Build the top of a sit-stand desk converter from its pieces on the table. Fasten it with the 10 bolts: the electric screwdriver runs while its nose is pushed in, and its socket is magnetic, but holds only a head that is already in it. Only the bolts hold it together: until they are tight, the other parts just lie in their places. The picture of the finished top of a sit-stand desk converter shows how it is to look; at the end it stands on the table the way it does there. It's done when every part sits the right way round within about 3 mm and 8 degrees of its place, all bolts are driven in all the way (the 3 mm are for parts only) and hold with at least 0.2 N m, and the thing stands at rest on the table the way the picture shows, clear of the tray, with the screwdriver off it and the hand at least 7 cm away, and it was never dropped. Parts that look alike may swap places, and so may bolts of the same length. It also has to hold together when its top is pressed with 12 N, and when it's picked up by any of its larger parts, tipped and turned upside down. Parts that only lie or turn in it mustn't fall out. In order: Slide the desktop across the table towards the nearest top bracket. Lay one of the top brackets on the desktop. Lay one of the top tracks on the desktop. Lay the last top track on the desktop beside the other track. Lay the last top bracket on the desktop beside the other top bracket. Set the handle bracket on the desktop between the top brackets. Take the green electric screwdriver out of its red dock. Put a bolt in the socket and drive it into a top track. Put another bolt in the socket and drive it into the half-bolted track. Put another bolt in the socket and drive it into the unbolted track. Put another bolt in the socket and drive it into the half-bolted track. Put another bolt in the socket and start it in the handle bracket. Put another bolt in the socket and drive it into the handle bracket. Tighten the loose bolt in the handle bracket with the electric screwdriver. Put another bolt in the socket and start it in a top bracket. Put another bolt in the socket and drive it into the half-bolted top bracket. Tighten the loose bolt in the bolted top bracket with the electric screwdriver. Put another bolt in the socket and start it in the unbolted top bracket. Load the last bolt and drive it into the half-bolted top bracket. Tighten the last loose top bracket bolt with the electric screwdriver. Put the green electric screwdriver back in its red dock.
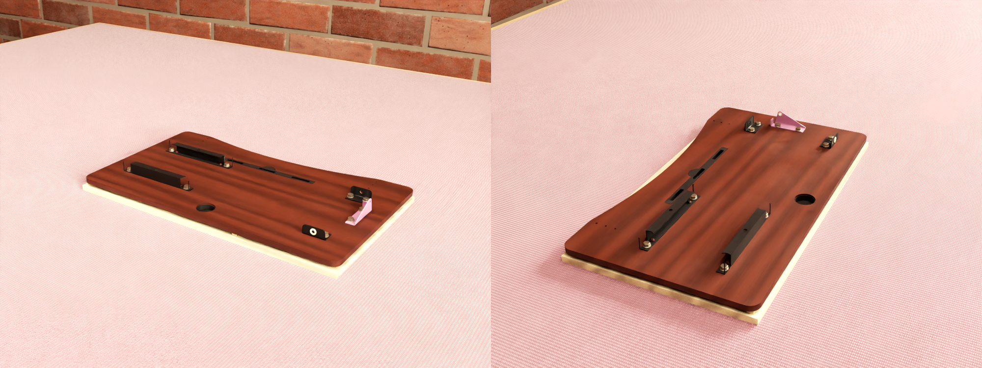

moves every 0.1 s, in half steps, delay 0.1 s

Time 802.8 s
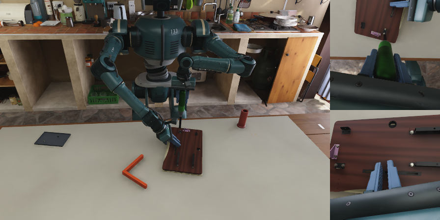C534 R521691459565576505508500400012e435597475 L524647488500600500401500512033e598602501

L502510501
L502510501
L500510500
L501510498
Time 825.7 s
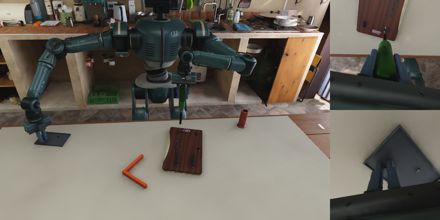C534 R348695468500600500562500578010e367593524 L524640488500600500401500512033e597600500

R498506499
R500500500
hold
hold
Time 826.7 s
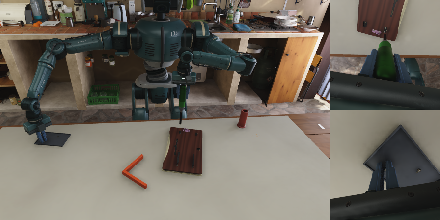C534 R348695468500600500562500578007e368594524 L524640488500600500401500512033e597600500

hold
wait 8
R500498503
R501496508
R502496514
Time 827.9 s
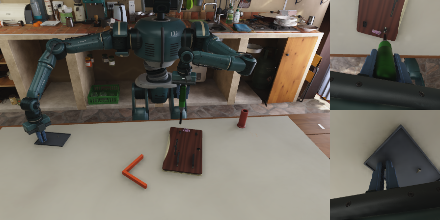C534 R348695468500600500562500578006e367593524 L524640488500600500401500512033e597600500

R502500514e493504520
R503504510
R501504506
hold
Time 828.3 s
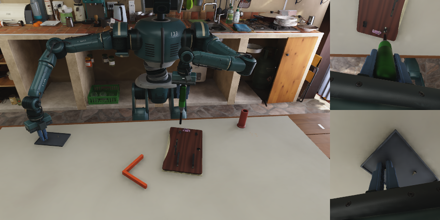C534 R348695471500600500562500578006e366594527 L524640488500600500401500512033e597600500

hold
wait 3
R502500501500500500515
R500500500500500500506
R499496502
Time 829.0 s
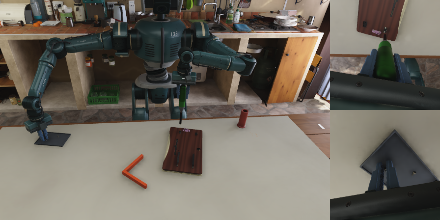C534 R348695471500600500562500578012e366594527 L524640488500600500401500512033e597600499

R499484502
R502472501498500499497
R509472494493500493500
R519482487489500487500
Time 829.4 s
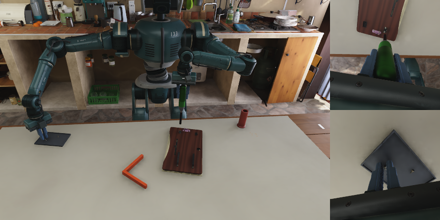C534 R349691471501600499562500578009e365592531 L524640488500600500401500512033e597600499

R521496485489500485500
R517506487489500487500
R509506494
R504502498
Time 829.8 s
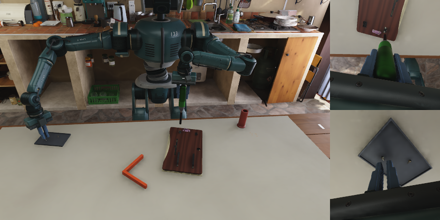C534 R352691468510599492562501578009e365593532 L524640488500600500401500512033e597600500

hold
hold
R500500500501500498500
hold
hold
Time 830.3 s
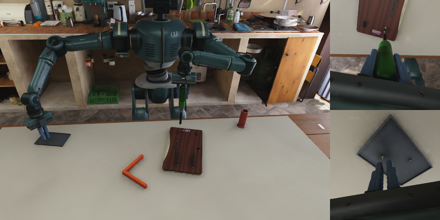C534 R353691468511599491562500578009e365593531 L524640488500600500401500512033e597600500

hold
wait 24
R498504499
R498508499500498500500
R498512499500496500500
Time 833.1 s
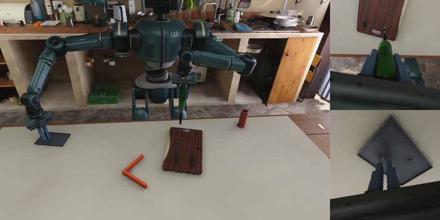C534 R352691468511599491562500578009e365593531 L524640488500600500401500512033e597600499

R497512500500496500500
R497512500500496500500
R500510497
R501508498
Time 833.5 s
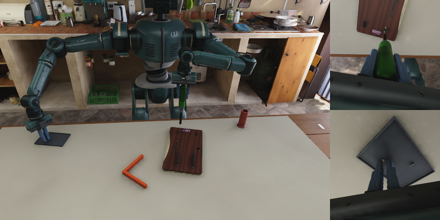C534 R352694468511599492560500580009e366594528 L524640488500600500401500512033e597600500

R500508500
R499506502
R499506502
R499506502
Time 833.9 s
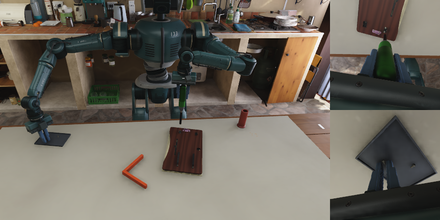C534 R352695468511599491560500580009e366594528 L524640488500600500401500512033e597600500

R500500500
hold
hold
hold
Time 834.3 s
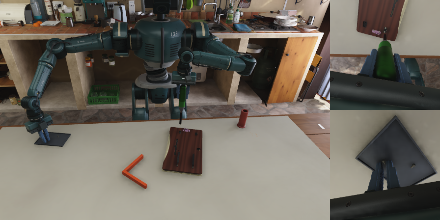C534 R352695468511599492560500580009e366594528 L524640488500600500401500512033e597600499

hold
hold
R500500500500498500491
hold
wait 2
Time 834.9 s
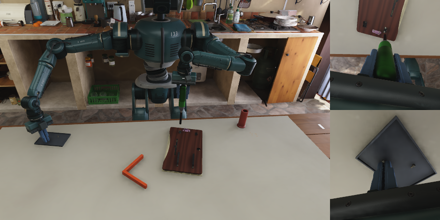C534 R352695468511599492559500581002e366594528 L524640488500600500401500512033e597600499

hold
hold
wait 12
R499490502 L491494496
R499472502 L477488488e480474483
